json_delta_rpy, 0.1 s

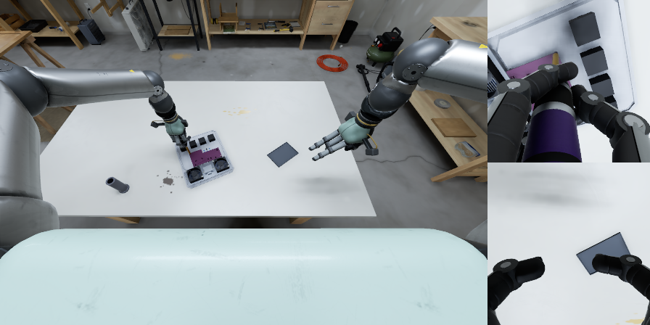R 447 -342 267, -1 0 -100, -17 99 0, 40, tips 0 -30 129, 23 103 129, 0 28 131, -23 96 135. L 610 287 128, 7 -2 -100, 100 -1 7, 24, tips 0 8 144, 23 -1 147, 0 -33 146, -23 10 140. Base. Head 0 60. Camera 121 -1 754, 50 0 -87, 0 -100 0

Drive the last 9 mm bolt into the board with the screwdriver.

{"left": {"grip": 0.07}}
